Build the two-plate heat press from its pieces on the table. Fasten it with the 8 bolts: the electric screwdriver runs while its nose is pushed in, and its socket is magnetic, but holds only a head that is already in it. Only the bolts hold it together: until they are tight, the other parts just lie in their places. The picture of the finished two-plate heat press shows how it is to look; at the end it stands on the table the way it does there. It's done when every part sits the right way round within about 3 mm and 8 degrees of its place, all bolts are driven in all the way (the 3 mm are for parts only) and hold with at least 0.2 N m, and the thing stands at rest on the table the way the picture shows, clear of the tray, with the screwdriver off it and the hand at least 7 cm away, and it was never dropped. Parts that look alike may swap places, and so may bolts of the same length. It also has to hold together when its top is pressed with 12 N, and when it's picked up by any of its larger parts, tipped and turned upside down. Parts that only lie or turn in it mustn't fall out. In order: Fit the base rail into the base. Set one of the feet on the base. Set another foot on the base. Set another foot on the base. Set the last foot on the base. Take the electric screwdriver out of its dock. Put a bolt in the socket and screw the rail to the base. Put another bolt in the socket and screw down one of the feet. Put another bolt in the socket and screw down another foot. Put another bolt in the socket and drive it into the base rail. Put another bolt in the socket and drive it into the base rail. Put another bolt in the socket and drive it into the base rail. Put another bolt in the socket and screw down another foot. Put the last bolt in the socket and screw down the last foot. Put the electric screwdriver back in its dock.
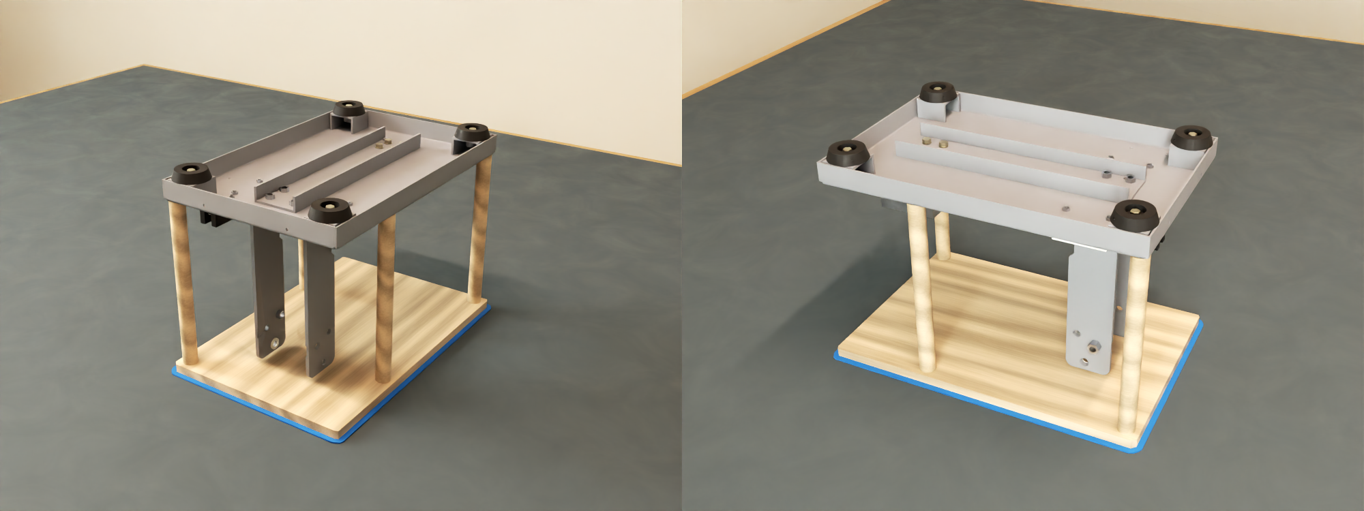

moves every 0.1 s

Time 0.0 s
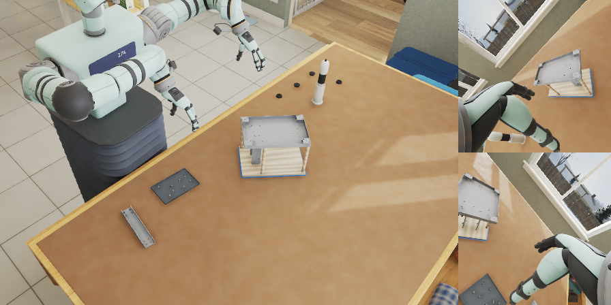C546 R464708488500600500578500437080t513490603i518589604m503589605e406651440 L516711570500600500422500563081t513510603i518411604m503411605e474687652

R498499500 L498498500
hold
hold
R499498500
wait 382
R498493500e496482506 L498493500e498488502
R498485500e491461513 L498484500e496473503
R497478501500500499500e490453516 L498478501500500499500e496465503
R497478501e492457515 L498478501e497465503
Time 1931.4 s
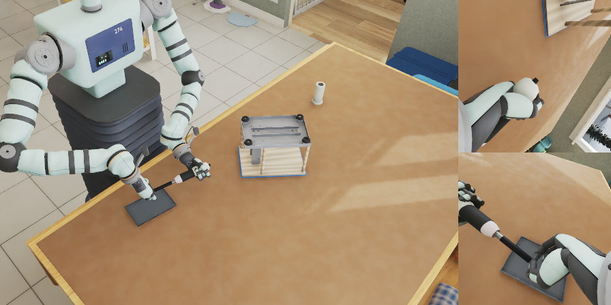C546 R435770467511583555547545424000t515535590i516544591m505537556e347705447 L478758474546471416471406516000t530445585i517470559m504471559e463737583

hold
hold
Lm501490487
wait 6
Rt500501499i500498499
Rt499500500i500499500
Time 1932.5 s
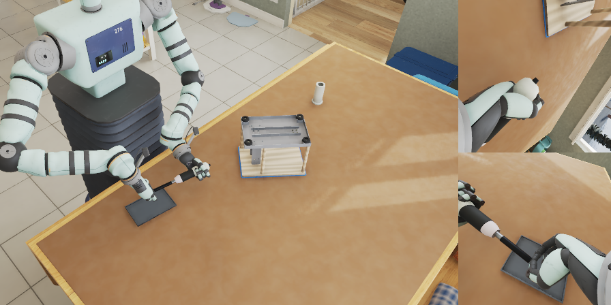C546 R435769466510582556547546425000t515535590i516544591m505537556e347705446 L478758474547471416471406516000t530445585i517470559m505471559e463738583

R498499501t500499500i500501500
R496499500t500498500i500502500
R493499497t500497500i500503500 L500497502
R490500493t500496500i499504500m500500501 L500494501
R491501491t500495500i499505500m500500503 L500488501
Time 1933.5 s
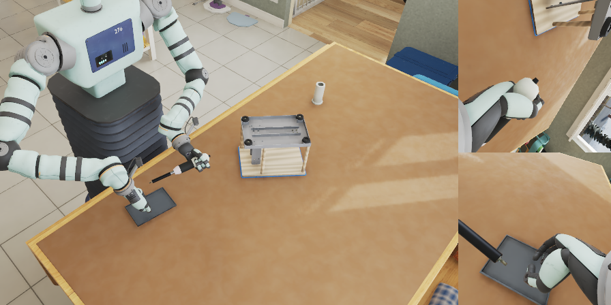C546 R431771458510582557547546425003t515528591i515551591m505537560e344702446 L478747474547472416471406516000t530445585i517470559m505471559e467735583

R499499496 L499489501
Rm500500501
Rm500500501 L500497501
hold
Lm499489488
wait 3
Lm500490488
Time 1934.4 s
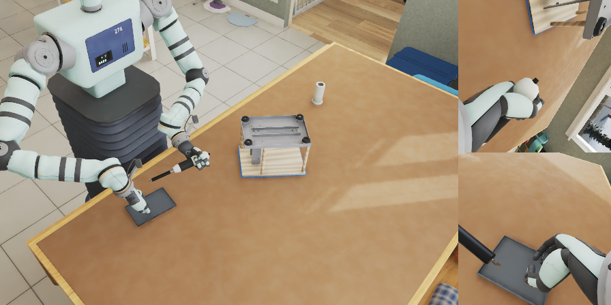C546 R430771456510582557547546425003t515528591i515551591m505537562e343702446 L478745474547471416471406516000t530445585i516470559m504471559e467735583

hold
Lm501490488
hold
hold
hold
hold
R500498501
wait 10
Li502492482
hold
hold
hold
hold
hold
hold
Lm499490487
hold
hold
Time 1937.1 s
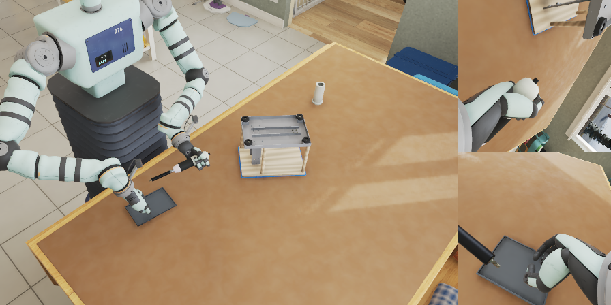C546 R430771456510582557547546425003t515528591i515551591m505537562e343702446 L478745474547471416471406516000t530445585i516470559m505471559e467735583

hold
hold
Lm500490488
Li501492482
Lm501490488
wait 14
Lm500490488
hold
hold
hold
hold
hold
hold
hold
hold
hold
hold
hold
hold
Lm499490488
hold
hold
hold
hold
Lm500490488
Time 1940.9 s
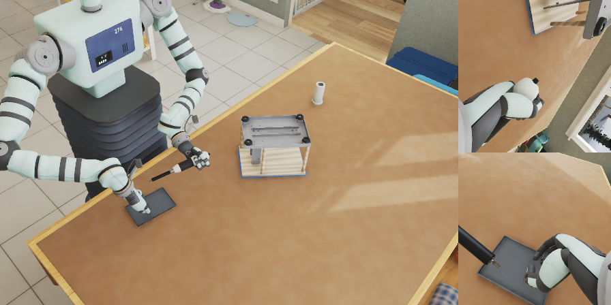C546 R430771456510582557547546425003t515528591i515551591m505537562e343702446 L478745474547471416471406516000t530445585i516470559m504471559e467735583

hold
Lm501490488
hold
hold
hold
Li502492482
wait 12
Li501492482
hold
hold
hold
hold
hold
hold
hold
hold
hold
hold
hold
Lm499490488
hold
hold
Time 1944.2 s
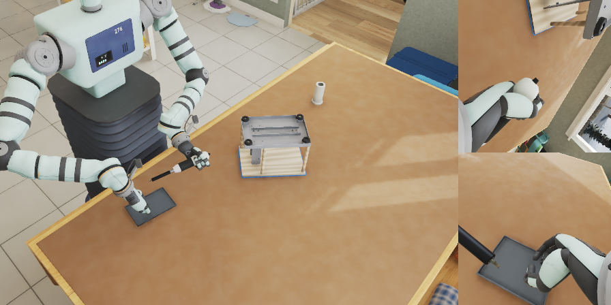C546 R430771456510582557547546425003t515528591i515551591m505537562e343702446 L478745474547471416471406516000t530445585i516470559m504471559e467735583

hold
hold
hold
Lm501490488
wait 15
Li502492482
hold
hold
hold
hold
hold
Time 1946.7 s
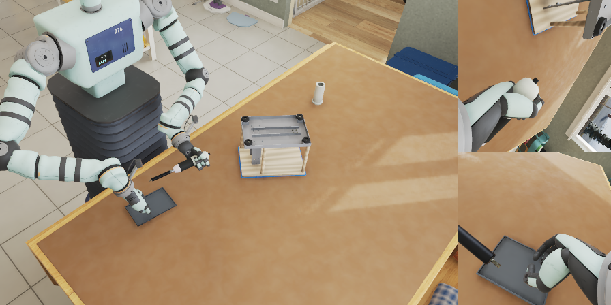C546 R430771456510582557547546425003t515528591i515551591m505537562e343702446 L478745474547471416471406516000t530445585i517470559m505471559e467735583

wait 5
Lm499489488
hold
Li501492482
hold
hold
hold
Lm501490488
hold
hold
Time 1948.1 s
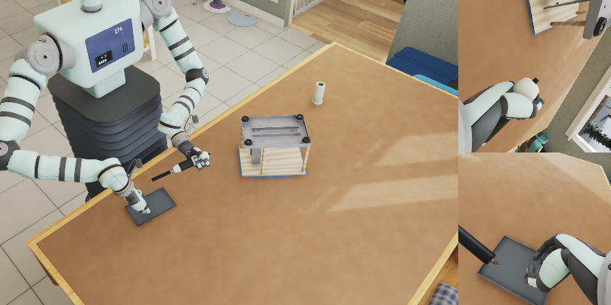C546 R430771456510582557547546425003t515528591i515551591m505537562e343702446 L478745474547471416471406516000t530445585i516470559m505471559e467735583

L501498502
L506497505
L511493507
L516480508503499497500
L517466508505498493500e521485498
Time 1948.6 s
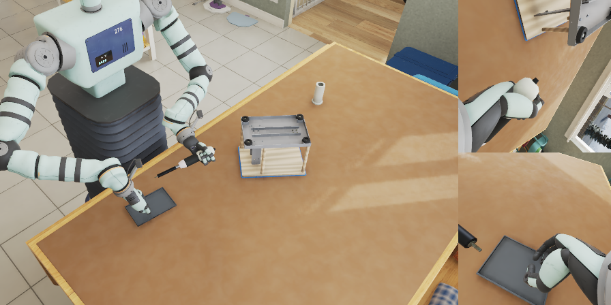C546 R431771456510582557547546425003t515528591i515551591m505537562e343702446 L484739476546472416467406513000t530445585i516470559m505471559e471733585

L514455506507498491500
L510448503509497489500
L509445502509496488500e521472482
L510444502509496488500
L510445502509497488500e521466482
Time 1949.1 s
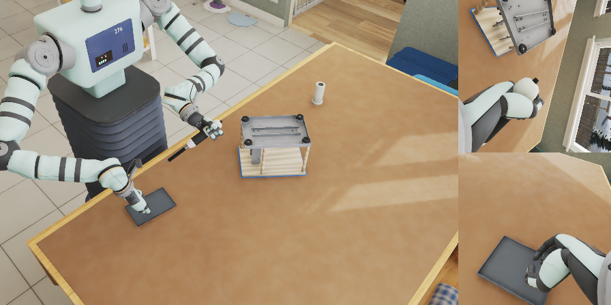C546 R430771456510582557547546425003t515528591i515551591m505537562e343702446 L490712478545476414447415496000t530445585i516470559m505471559e483720578

L510445502509497488500
L512445503509496488500
L515446504509496488500e518458488
L525456506510496487500
L537468508511496486500
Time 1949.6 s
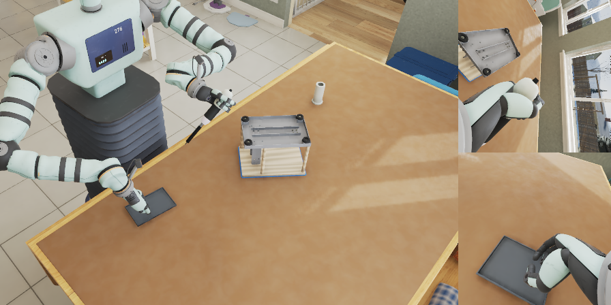C546 R430771456510582557547546425003t515528591i515551591m505537562e343702446 L500687479545481413429433478000t530445585i516470559m505471559e493700573

L546483509510496487500
L550493510509497487500e512492518
L552498511509497488500
L552498511509497488500i502492482
L551497511509497488500e507494516
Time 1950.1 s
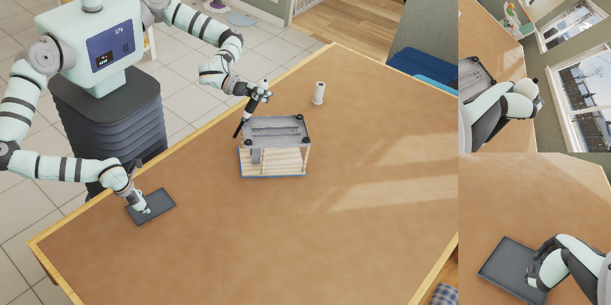C546 R431771456510582557547546425003t515528591i515551591m505537562e343702446 L529685484546486412418457463000t530445585i517470559m505471559e499695582

L550498512509497488500m499490487
L551498511509497488500
L552499510509497488500e503494505
L551501510509497488500
L549505511509497488500
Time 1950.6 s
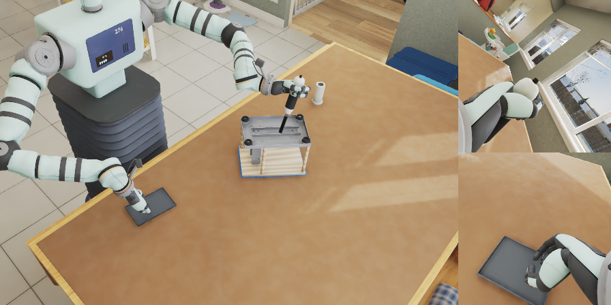C546 R431771456510582556547546425003t515528591i515551591m505537562e343702446 L557685489548490413413484453000t530445585i517470559m504471559e502691586

L543515510509497489500m500490488
L535522509508497490500
L523519507506498492500
L513512504504499495500i501492482m501490488
L505506503
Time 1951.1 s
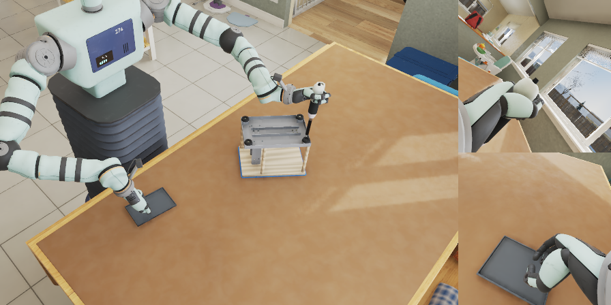C546 R431771456510582557547546425003t515528591i515551591m505537562e343702446 L572694492550492414414503450000t530445585i517470559m504471559e500694584

hold
hold
hold
L499498501501500500500
hold
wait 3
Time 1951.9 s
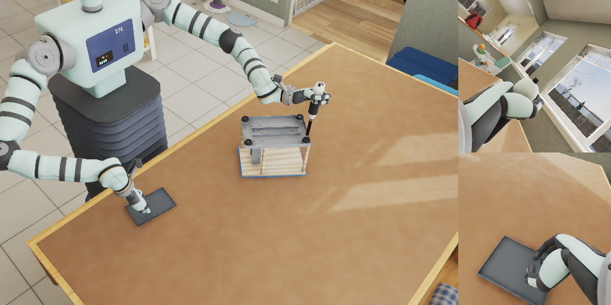C546 R431771456510582557547546425003t515528591i515551591m505537562e343702446 L572695492550492414414503450000t530445585i517470559m505471559e500695583

hold
hold
hold
hold
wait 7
Lm500489488
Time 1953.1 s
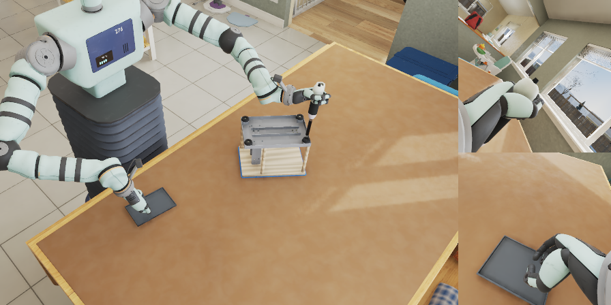C546 R431771456510582557547546425003t515528591i515551591m505537562e343702446 L572695492550492414414503450000t530445585i517470559m505471559e500695583

hold
hold
hold
hold
hold
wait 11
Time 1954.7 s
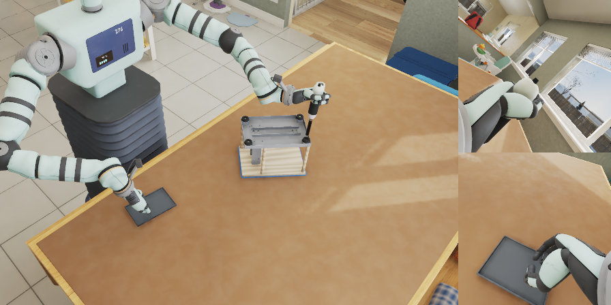C546 R431771456510582557547546425003t515528591i515551591m505537562e343702446 L572695492550492414414503450000t530445585i517470559m505471559e500695583

hold
hold
hold
hold
hold
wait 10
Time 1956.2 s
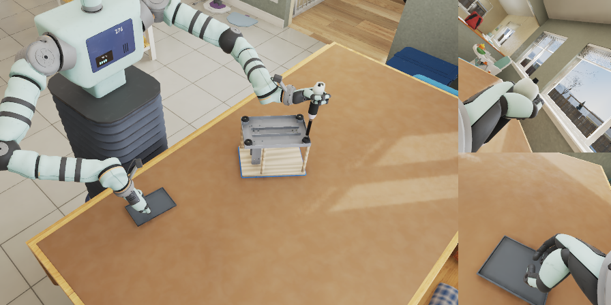C546 R431771456510582557547546425003t515528591i515551591m505537562e343702446 L572695492550492414414503450000t530445585i517470559m505471559e500695583

hold
hold
hold
hold
hold
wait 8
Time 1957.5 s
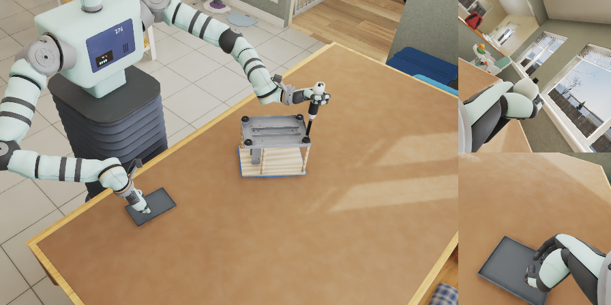C546 R431771456510582557547546425003t515528591i515551591m505537562e343702446 L572695492550492414414503450000t530445585i517470559m505471559e500695583

hold
hold
hold
hold
hold
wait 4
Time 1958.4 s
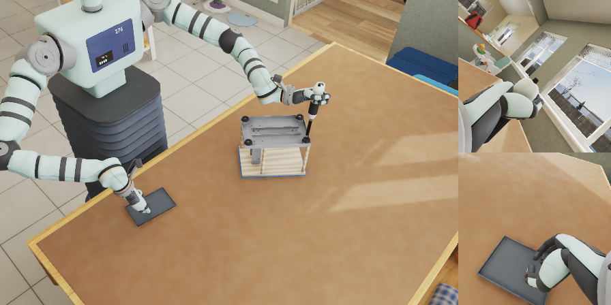C546 R431771456510582557547546425003t515528591i515551591m505537562e343702446 L572695492550492414414503450000t530445585i517470559m505471559e500695583

hold
hold
Lm501489489
hold
hold
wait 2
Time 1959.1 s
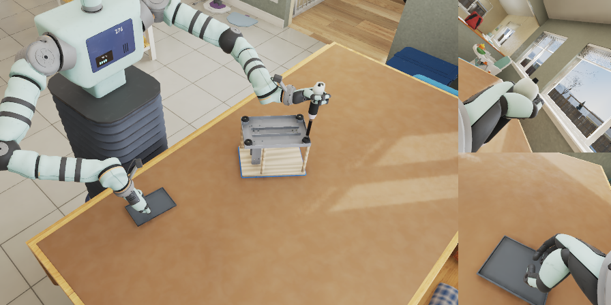C546 R431771456510582557547546425003t515528591i515551591m505537562e343702446 L572695492550492414414503450000t530445585i517470559m505471559e500695583

Lm500490488
hold
hold
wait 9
Lm500490487
hold
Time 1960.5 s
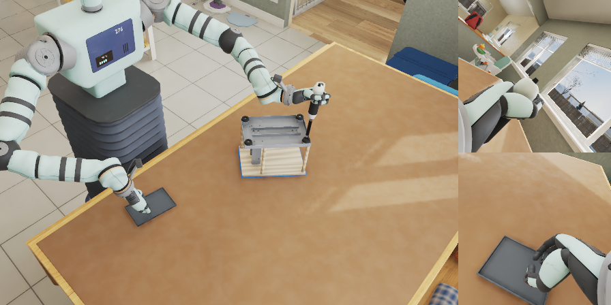C546 R431771456510582557547546425003t515528591i515551591m505537562e343702446 L572695492550492414414503450000t530445585i517470559m505471559e500695583

hold
hold
hold
hold
hold
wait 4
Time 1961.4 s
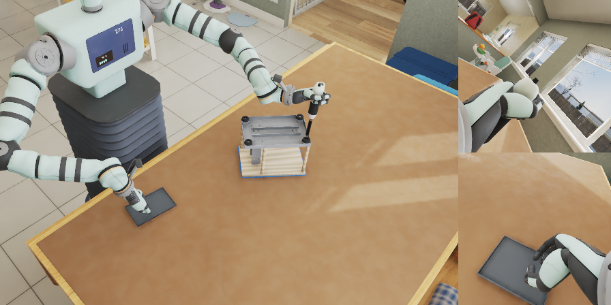C546 R431771456510582557547546425003t515528591i515551591m505537562e343702446 L572695492550492414414503450000t530445585i517470559m505471559e500695583

hold
hold
hold
hold
hold
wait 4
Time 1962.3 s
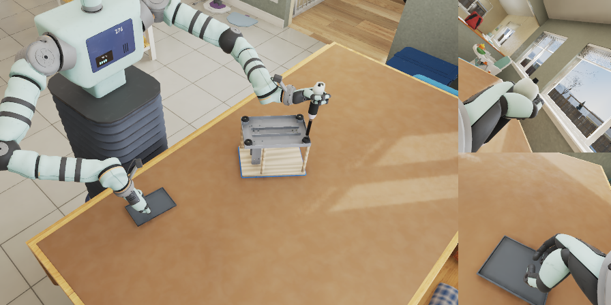C546 R431771456510582557547546425003t515528591i515551591m505537562e343702446 L572695492550492414414503450000t530445585i517470559m505471559e500695583

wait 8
Lm500490488
hold
hold
hold
hold
hold
hold
hold
